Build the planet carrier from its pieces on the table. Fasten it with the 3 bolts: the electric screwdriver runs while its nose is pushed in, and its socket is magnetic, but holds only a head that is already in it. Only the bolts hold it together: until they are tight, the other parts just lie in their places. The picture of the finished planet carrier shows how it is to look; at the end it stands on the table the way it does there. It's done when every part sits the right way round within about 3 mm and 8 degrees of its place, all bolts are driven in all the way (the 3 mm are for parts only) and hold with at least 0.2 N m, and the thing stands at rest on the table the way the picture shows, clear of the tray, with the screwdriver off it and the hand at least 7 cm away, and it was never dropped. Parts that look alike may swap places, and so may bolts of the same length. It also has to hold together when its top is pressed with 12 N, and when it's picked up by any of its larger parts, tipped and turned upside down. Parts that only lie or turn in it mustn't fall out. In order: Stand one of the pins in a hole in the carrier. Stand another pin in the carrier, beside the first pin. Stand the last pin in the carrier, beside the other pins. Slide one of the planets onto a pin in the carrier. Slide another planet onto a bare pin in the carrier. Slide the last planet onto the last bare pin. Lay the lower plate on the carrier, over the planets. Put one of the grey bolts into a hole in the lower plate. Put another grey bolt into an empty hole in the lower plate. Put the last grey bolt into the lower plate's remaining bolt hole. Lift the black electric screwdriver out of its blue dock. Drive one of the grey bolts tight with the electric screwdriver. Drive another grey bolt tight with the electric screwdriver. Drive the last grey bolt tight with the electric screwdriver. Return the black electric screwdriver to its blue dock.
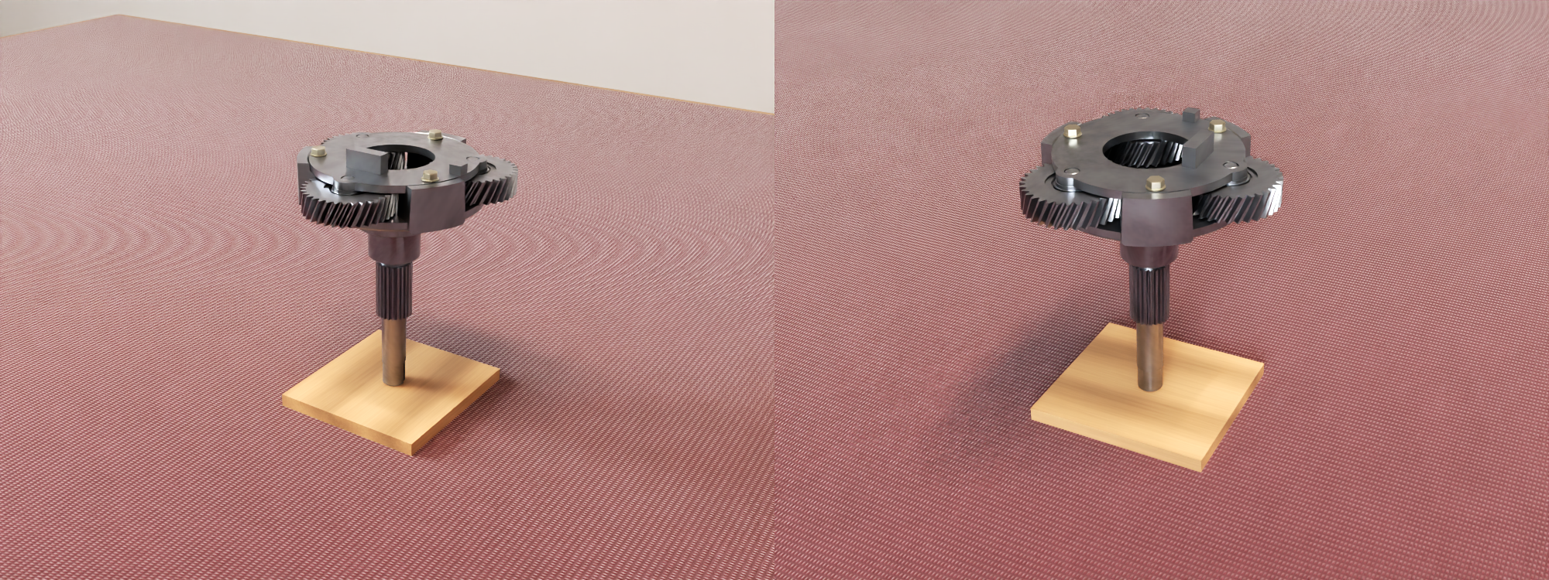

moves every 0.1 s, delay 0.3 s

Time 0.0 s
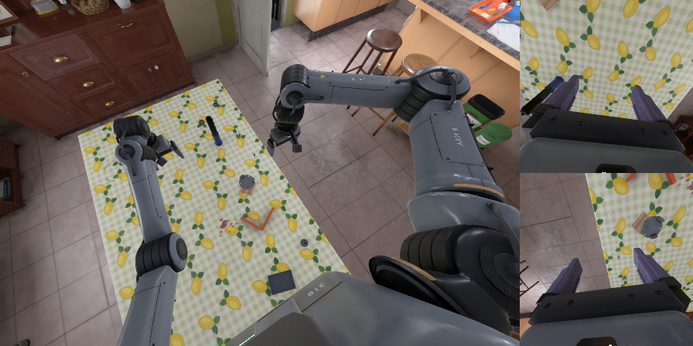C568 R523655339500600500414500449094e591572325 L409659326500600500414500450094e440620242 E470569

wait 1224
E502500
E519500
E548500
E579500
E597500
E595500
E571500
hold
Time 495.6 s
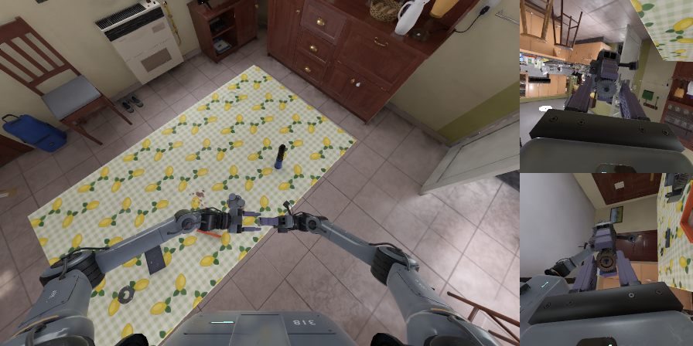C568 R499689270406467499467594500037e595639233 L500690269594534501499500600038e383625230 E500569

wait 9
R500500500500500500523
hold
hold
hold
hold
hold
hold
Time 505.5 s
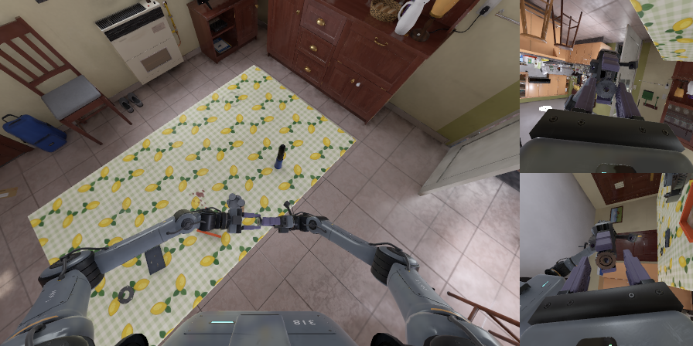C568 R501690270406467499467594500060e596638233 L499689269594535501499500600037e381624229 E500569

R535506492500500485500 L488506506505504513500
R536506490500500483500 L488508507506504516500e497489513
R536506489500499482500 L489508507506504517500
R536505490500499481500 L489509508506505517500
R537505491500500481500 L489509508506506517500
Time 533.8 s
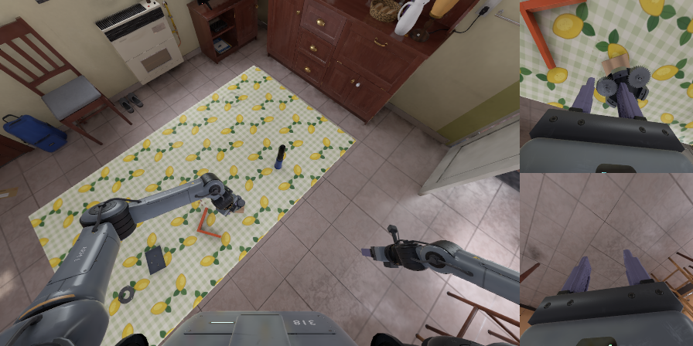C568 R620704239500600500600500501060e647570210 L464717288500600501555500584042e401617262 E500569

L474494479499502500500
L467502474499503500490
L463507470500504500500
L462507469500504500500
L461507468500503500500
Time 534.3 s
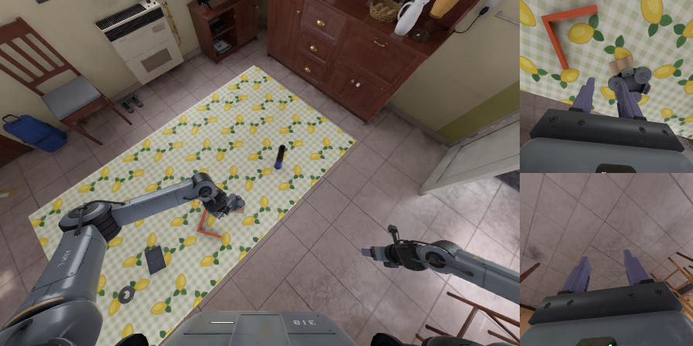C568 R620704240500600500600500501060e646570210 L457709283500600501557500582042e392613259 E500569

L460508469500503500500
L460508468500504500500
L460507469500504499500
L460508469499503499500
L460508469500503500500
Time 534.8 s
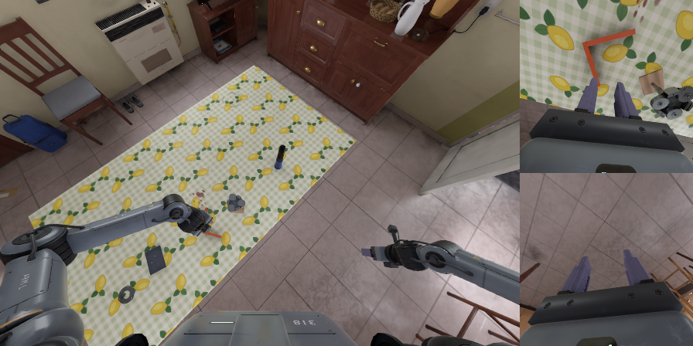C568 R620704239500600500600500501060e647570210 L436713266500600501562500578032e374607243 E500569

L462508469500504500500
L462508469500504500500
L461507469500503500500
L460507469500503500500
L461508469500503500500
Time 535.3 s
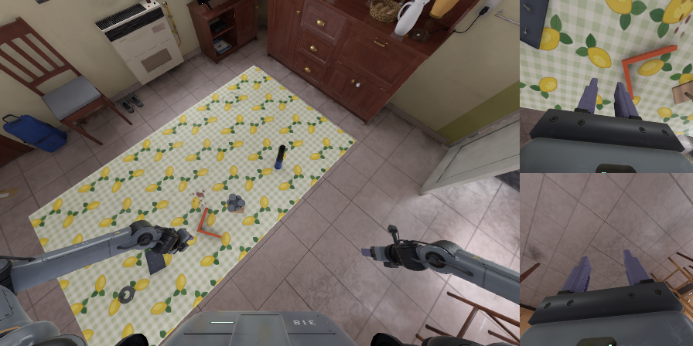C568 R620704239500600500600500501060e647570210 L414717248500600500568500574032e362596226 E500569

L461508469500504499500
L461508468500504499500
L460508469500503500500
L461508469500503500500
L461508469500503500500
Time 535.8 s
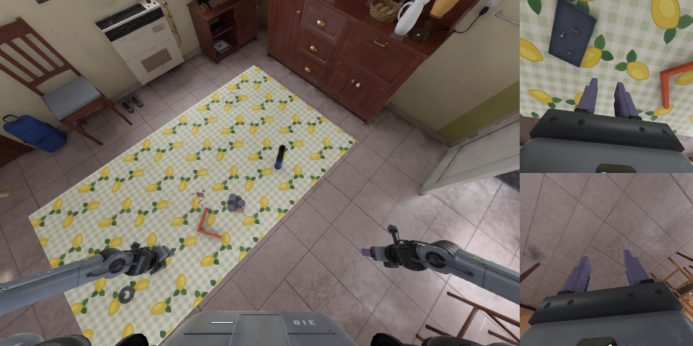C568 R620704239500600500600500501060e647570210 L390722229501600500573499568032e356584213 E500569

L461508468500504500500
L461507469500504500500
L461507469500503500500
L460508469500503500500
L460507469500504500500
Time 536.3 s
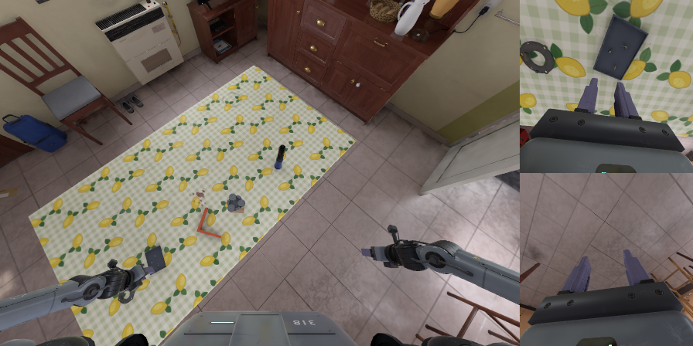C568 R620704239500600500600500501060e647570210 L370726214501600500577499564032e355582210 E500569

L461506470500504500500
L464506471500503501500e504515500
L468506474500502501500
L477504483500502500500
L486502488
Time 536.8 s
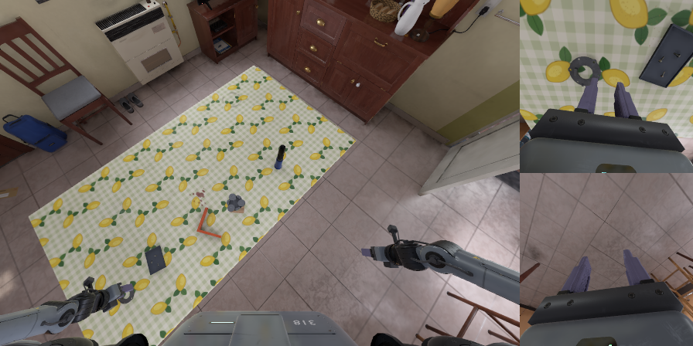C568 R620704239500600500600500501060e646570210 L346730195501600499582499558032e357587208 E500569

L493501495
L498501498
hold
hold
hold
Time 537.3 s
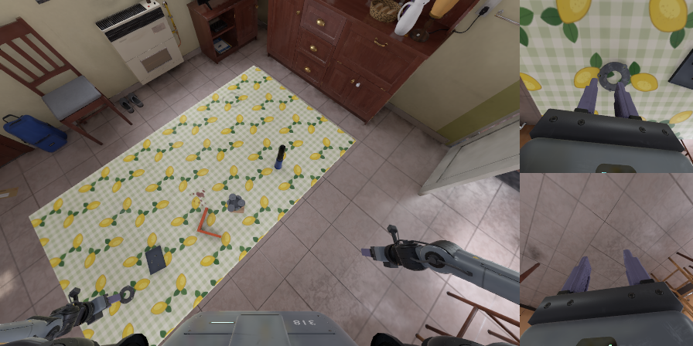C568 R620705239500600500600500501060e647570210 L337732187502600499583499556032e358592207 E500569

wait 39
L500500500500500500488
L500502500
L500505500
L501509500
L501513500
L500515500
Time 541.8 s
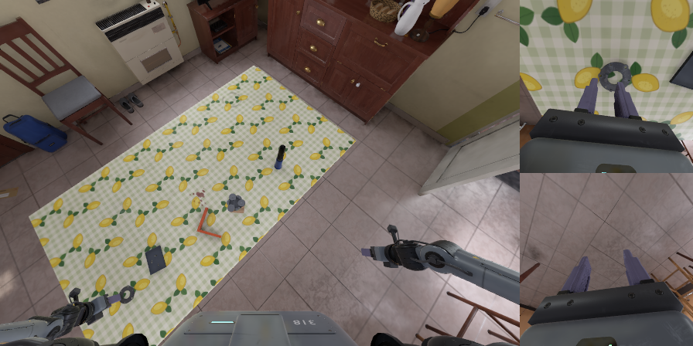C568 R620705239500600500600500501060e647570210 L337733187501600499583499556020e358593207 E500569

L500516500
L500515500501499500500
L500512500
L500508499
L500505501
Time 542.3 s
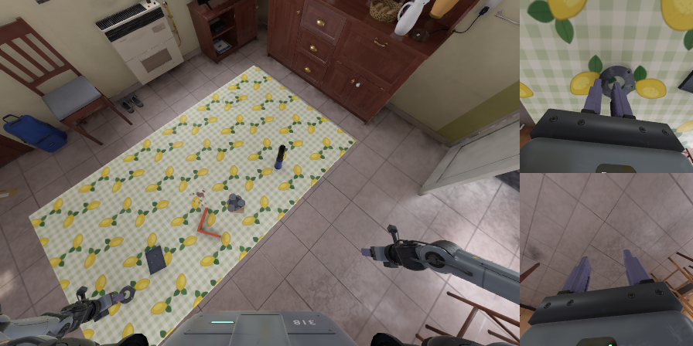C568 R620705239500600500600500501060e647570210 L337740187501600499583499556020e361600206 E500569

hold
hold
hold
hold
hold
hold
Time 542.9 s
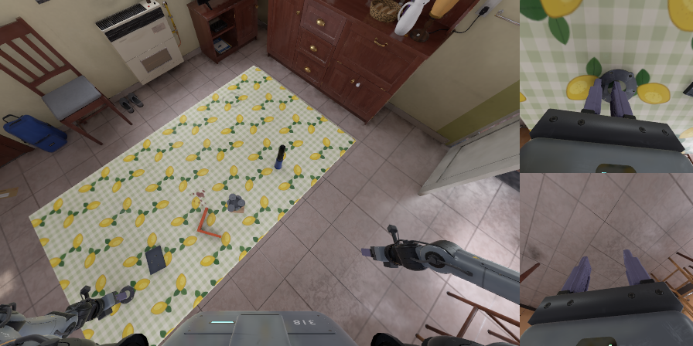C568 R620705239500600500600500501060e646570210 L337744187501600500582499557020e364605205 E500569

hold
hold
hold
hold
hold
hold
hold
hold
hold
hold
hold
hold
hold
hold
hold
hold
hold
hold
hold
hold
L500500500500500500480
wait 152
L500499500
L500496500
L500491499
L499483499
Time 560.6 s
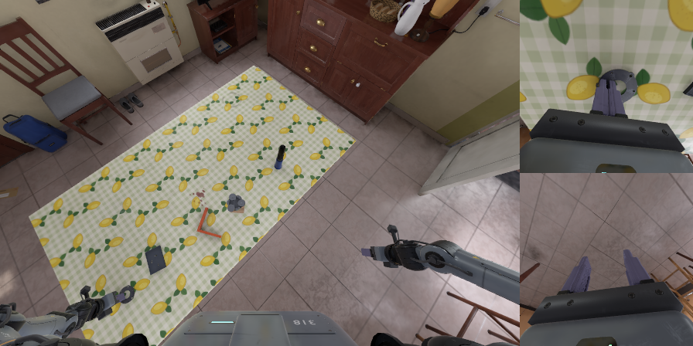C568 R620705239500600500600500501060e646570210 L337744187501600500582499557004e364605205 E500569

L499477500
L499473501
L500474500
L500480501
L501487500
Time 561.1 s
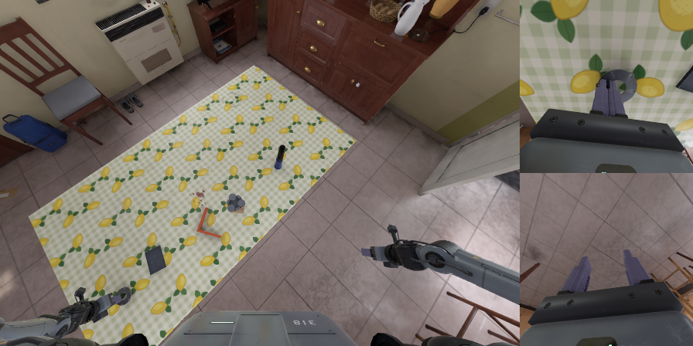C568 R620705239500600500600500501060e646570210 L337735187501600500582499557004e358594206 E500569

hold
L500499500
hold
hold
hold
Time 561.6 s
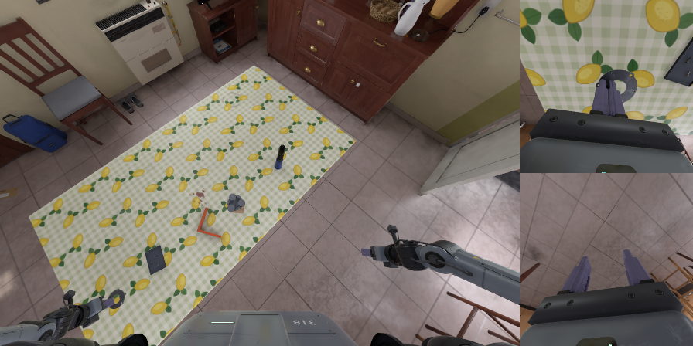C568 R620705239500600500600500501060e647570210 L337727187501600500582499557004e356587206 E500569

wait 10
B501501505
B504503519
B508506537
B510508551
B511509559
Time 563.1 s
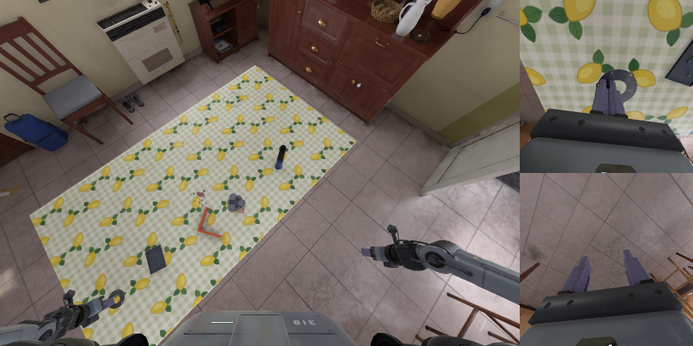C568 R619705242500600500600500502060e646570214 L337728185501600500581499558004e356587204 E500569

B512509560
B511508554
B509507543
B505504526
B501501509
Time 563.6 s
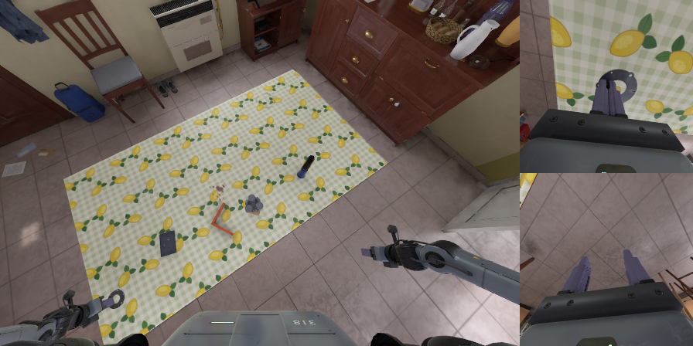C569 R619706245500600500600500505060e647571217 L339729180501600500580499560004e357588199 E500569

hold
hold
hold
hold
hold
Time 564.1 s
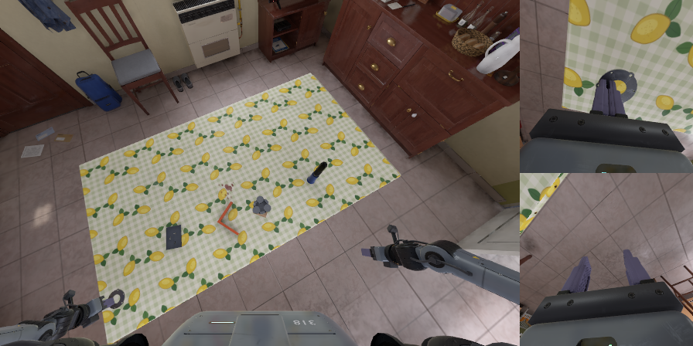C568 R622704243500600500600500501060e648569214 L339727190501600500582499557004e358586209 E500569

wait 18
R498500501500500500460 L501499501500499500500
R493500503500499500460 L504499504500497500500
R484500506500497500460 L509498510500494500500
R472500511500495500500 L516495518500490500500
R462500515500494500463 L522494523500486500500
R455500517500493500500 L526494528500483500500
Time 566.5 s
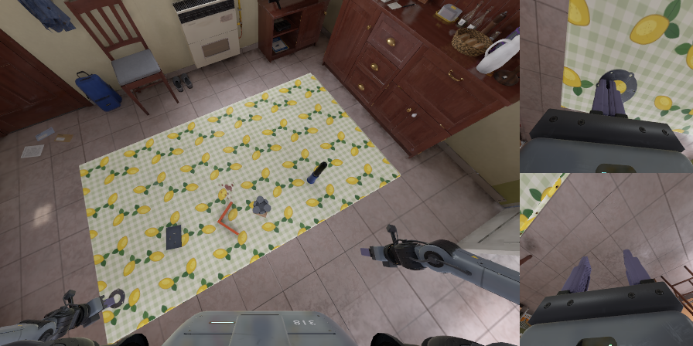C568 R619704244500600500600500502059e648571215 L340726192501600500580499560004e357584210 E500569

R452501517500492500500 L529494529500482500500
R451501520500492500500 L530493529500482500500
R450500519500492500500 L530492529500482499500
R451500520500492500500 L529492529501481499500
R451501519500492500500 L530493529500481500500
